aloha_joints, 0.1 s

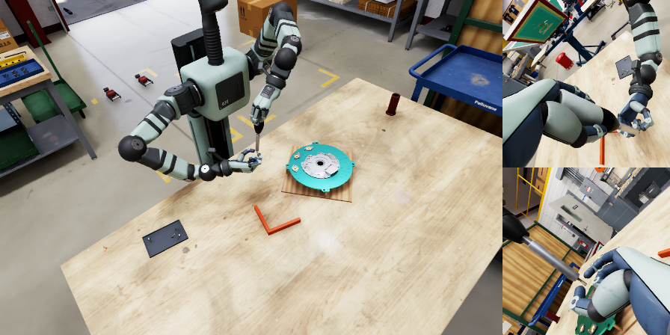R joints 102 68 30 125 -51 -12 -8, 433 -128 200, -3 97 25, 100 5 -7, 7, tips 14 25 91, 15 54 92, 6 36 62, -8 34 55. L joints 150 -1 39 77 -23 -49 -22, 449 -123 356, -10 -10 -99, -24 97 -7, 27, tips 14 -19 104, 20 -59 105, 5 -58 105, -9 -36 47. Torso joints 629. Base. Camera 1077 -656 983, -55 42 -72, 66 75 -7
[2.614, -0.018, 0.679, 1.343, -0.397, -0.862, -0.386, 0.33, 0.014, -0.019, 0.104, 0.020, -0.059, 0.105, 0.005, -0.058, 0.105, -0.009, -0.036, 0.047, 1.784, 1.181, 0.517, 2.175, -0.891, -0.202, -0.141, 0.09, 0.014, 0.025, 0.091, 0.015, 0.054, 0.092, 0.006, 0.036, 0.062, -0.008, 0.034, 0.055, 0.629, 0.000, 0.000, 0.000]

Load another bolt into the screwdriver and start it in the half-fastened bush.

[2.615, -0.017, 0.680, 1.341, -0.397, -0.864, -0.385, 0.15, 0.017, -0.049, 0.093, 0.018, -0.043, 0.100, 0.005, -0.044, 0.100, -0.009, -0.036, 0.047, 1.784, 1.182, 0.517, 2.175, -0.891, -0.202, -0.142, 0.09, 0.014, 0.025, 0.091, 0.015, 0.055, 0.092, 0.006, 0.037, 0.062, -0.008, 0.034, 0.055, 0.629, 0.000, 0.000, 0.000]
